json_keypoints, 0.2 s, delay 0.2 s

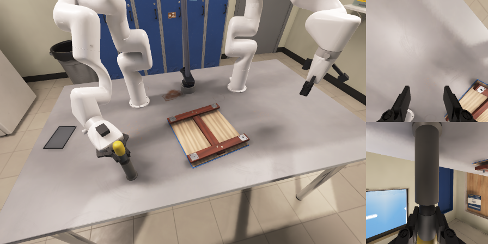R 549 -386 147, 80 55 -25, -57 82 0, 29. L 429 449 220, 0 0 -100, 64 -77 0, 60. Camera 940 -231 658, -69 14 -71, 22 98 -2
{"right": {"points": [453.2, -451.9, 177.2, 562.7, -406.2, 146.9, 535.0, -365.9, 146.7]}, "left": {"points": [429.0, 449.5, 340.2, 454.6, 418.3, 220.2, 403.1, 479.8, 220.1]}}

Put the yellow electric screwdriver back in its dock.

{"right": {"points": [452.6, -452.4, 171.5, 553.9, -394.8, 141.2, 542.4, -378.1, 141.1]}, "left": {"points": [429.0, 449.5, 340.2, 454.6, 418.2, 220.3, 403.1, 479.8, 220.1]}}
